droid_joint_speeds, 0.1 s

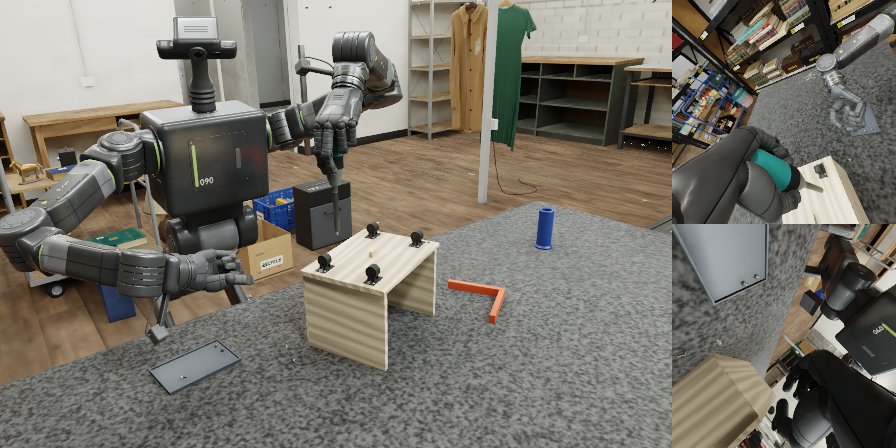R joints 74 49 -71 80 -36 78 -9, 516 -126 161, 35 92 -16, -88 27 -39, 2, tips 18 35 107, 18 60 108, 6 43 74, -10 40 66, -21 39 60. L joints 121 25 -88 75 110 -71 -3, 557 35 362, 0 1 -100, -56 83 1, 29, tips 15 -20 124, 23 -64 126, 7 -64 125, -10 -43 56, -22 -42 51. Torso joints 220. Base. Camera 1336 -492 600, -77 53 -35, 57 82 -4

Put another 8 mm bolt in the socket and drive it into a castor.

[0.17, 0.11, -0.08, 0.20, -0.76, 0.07, -0.57, 0.98, 0.000, 0.000, 0.000, 0.000, 0.000, 0.000, 0.000, 0.000, 0.000, 0.000, 0.000, 0.000, 0.000, 0.000, 0.000, 0.02, 0.46, -0.10, 0.14, -0.20, -0.03, 0.23, 0.85, 0.000, 0.000, 0.000, 0.000, 0.000, 0.000, 0.000, 0.000, 0.000, 0.000, 0.000, 0.000, 0.000, 0.000, 0.000, 0.006, 0.000, 0.000, 0.00]
